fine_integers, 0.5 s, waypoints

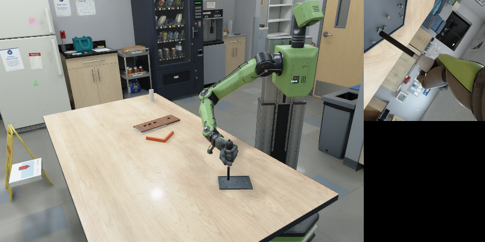R 520 -403 155, 97 -26 -5, 26 97 -3, 0, tips 35 64 103, 20 37 68, 5 36 68, -9 33 62. Base. Camera 1522 -523 778, -92 -5 -40, -4 100 -4
52044,-40347,15511,1886,16108,-2201,0,3479,6356,10251,1986,3747,6806,529,3642,6772,-901,3298,6206,0,0,0

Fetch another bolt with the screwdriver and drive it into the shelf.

53266,-40705,14716,2771,16099,-3179,0,3424,6502,10161,2087,4427,5801,629,4542,5772,-1068,4390,5400,-1,0,14
